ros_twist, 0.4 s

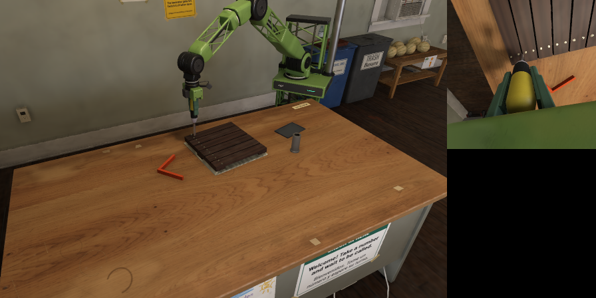R 1015 -244 187, 0 -1 -100, 51 86 -1, 33. Base. Camera 2145 478 876, -74 -37 -56, -44 90 -1

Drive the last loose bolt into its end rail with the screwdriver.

twist: {linear: {x: -0.040, y: -0.066, z: -0.017}, angular: {x: 0.00, y: 0.00, z: 0.00}}
gripper: {position: 0.000}
cmd_vel: {linear: {x: 0.000, y: 0.000}, angular: {z: 0.000}}
